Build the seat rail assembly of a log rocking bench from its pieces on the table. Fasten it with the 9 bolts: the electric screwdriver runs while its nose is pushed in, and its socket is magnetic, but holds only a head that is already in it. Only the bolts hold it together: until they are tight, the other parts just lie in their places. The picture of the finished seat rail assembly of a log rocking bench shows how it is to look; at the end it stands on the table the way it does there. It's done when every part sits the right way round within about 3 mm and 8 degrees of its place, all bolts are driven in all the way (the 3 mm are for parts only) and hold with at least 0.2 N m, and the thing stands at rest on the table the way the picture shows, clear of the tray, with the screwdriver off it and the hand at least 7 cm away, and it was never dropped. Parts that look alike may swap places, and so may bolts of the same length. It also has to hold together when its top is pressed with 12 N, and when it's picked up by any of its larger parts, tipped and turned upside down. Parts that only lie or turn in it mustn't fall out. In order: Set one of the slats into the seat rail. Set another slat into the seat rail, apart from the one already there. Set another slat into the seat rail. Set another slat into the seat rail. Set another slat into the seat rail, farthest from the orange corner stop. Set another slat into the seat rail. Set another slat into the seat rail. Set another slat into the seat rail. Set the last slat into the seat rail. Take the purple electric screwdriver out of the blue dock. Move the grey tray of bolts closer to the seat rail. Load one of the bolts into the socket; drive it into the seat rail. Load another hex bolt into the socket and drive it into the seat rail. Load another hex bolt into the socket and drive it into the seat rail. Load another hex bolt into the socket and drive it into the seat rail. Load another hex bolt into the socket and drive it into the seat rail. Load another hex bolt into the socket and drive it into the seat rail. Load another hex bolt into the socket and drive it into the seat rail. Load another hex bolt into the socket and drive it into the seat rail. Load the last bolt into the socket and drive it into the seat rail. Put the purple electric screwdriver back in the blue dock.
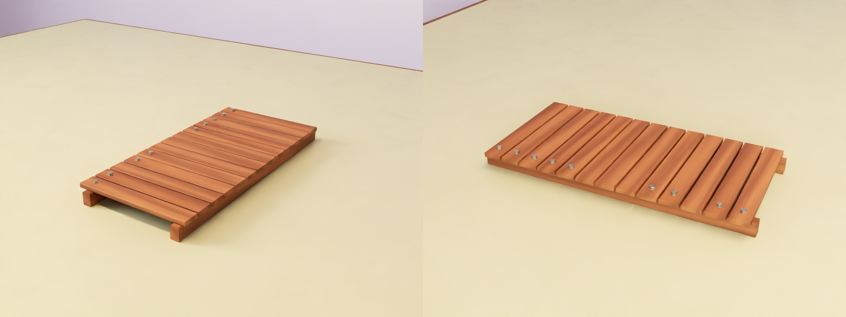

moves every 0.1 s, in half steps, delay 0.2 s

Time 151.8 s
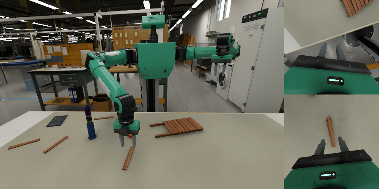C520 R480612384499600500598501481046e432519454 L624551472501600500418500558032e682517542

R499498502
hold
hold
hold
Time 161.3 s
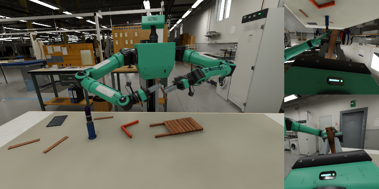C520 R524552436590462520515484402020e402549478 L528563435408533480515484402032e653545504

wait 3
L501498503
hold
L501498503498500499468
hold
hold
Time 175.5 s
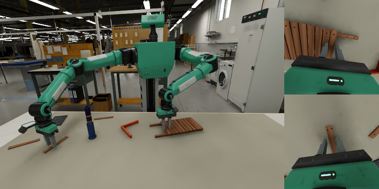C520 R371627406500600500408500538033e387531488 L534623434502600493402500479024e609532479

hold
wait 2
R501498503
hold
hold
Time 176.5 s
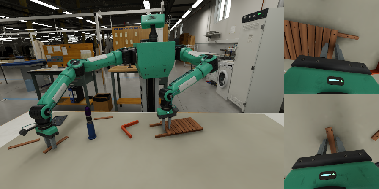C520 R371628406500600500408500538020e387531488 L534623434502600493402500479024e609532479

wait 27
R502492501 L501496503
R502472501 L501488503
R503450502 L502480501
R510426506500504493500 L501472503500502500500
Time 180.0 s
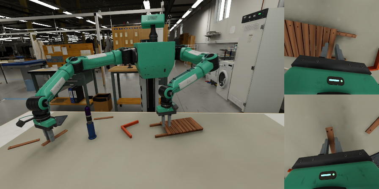C520 R374612406506600500409506541020e382524494 L534616434500600494402499481032e612528479

R574414518508510472500 L502446504503522518500
R578416518509510470500 L504444505502524520500
R577416520511510467500e497484505 L504444505501526522500
R580414519514512466500 L503444502500526523500
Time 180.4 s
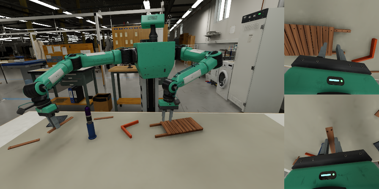C520 R388594409525597504415520548020e379521499 L534606434489599497401489494032e620525481

R580416519516512467500 L501444503497526524500
R582416520517512466500 L502444504494528525500
R582416520519512465500 L502444504491528525500
R582418520522510464500 L502444504490526527500e536506518
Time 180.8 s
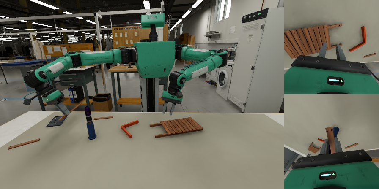C520 R404577412548587510426534558020e378518501 L534595435472596499405472514032e629525485

R586422521525510464500 L502444504489524526500
R591428524527510465500 L502444504486524527500
R593436525528510466500 L502446504484524525500
R597442525531510465500 L502444504481522526500
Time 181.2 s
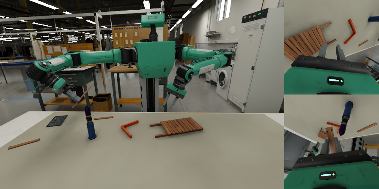C520 R422560416569570518441541570020e378518500 L535583435454589499416457534032e638527489

R601448527533508466500e507500488 L503442502477520526500
R604450527534508467500 L503442502476518523500
R605454525536506468500 L506440501476516523500
R603456524536506468500 L505442503476516523500
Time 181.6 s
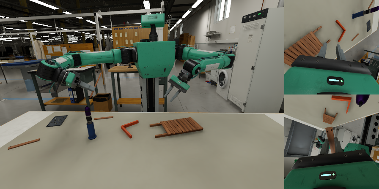C520 R442548421585546526455536582020e379518499 L535571435438578495432450554032e645529494

R601454523538504469500 L503440502476514520500
R598456523539504472500e514506478 L503442502477510519500
R602464526539502472500 L503444502479510515500
R602476526537502474500 L502450501483508513500
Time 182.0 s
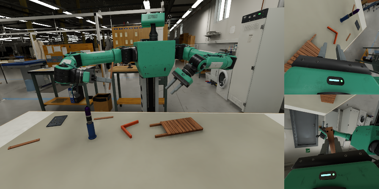C520 R464539426593518532465521591020e381520496 L536559435426567490446451569032e650532499

R601492523539500475500 L496458500484506511500
R593514520540500478500e529526461 L487476499489502507500
R589538520540500478500 L480492497492502505500e490504489
R582552520537498478500e535542458 L479502499
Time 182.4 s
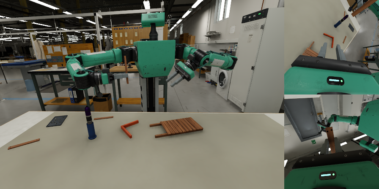C520 R485536431594491533467500594020e385524490 L535549435420559486454457578032e651533500

R579560521536496480500 L484504499
R574560518534496483500
R571564518534498483500 L501500503
R572564517533498485500
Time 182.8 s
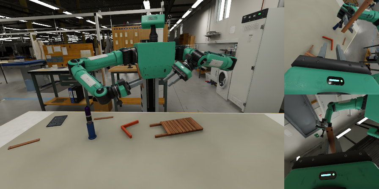C520 R502547434590468529463479591020e393534481 L531550434419557485455458579032e649534498

R574562518530496486500
R572550517525496490500
R569536514521496492500
R558512513515498495500e544526478
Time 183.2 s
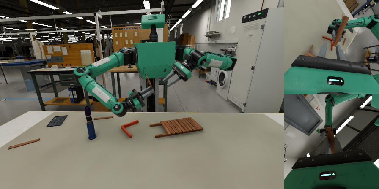C520 R517561437585452522458463583020e405548475 L531550434419557485455458579032e649534498

R545494514507498497500
R524488510503500499500
R508494505 L501500503
hold
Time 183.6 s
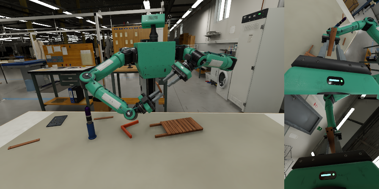C520 R529563440583447519455457578020e411551472 L531550434419557485455458579032e649534498

hold
hold
hold
hold
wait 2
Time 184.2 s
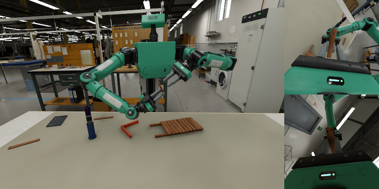C520 R529563440583447518455457578020e411551472 L531550434419557485455458579032e649534498

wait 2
L496502502
L486508500
L479514499502498501500
L478516501
L481512500
L486508500
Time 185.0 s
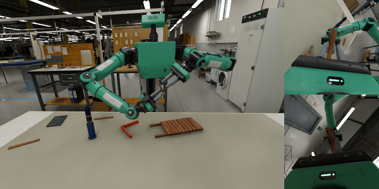C520 R529563440583447518455457578020e411551472 L528553433419557485455457578032e646535496

L489506503
L493506503
hold
hold
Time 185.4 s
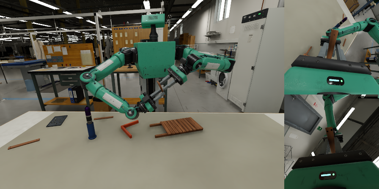C520 R529563440583447518455457578020e411551472 L525555433419557485455457578032e645536495

L501498503
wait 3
L501498503500500500468
hold
hold
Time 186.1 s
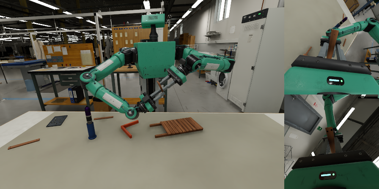C520 R529563440583447518455457578020e411551472 L525555433419557485455457578032e644536495

hold
hold
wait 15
R501498503498500499515
R501498503498500499513
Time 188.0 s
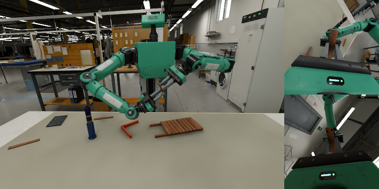C520 R529563440583447518455457578020e411551472 L525555433419557485455457578019e644536495

hold
hold
hold
R490506501 L505496503
R472516496 L511494505500498500500
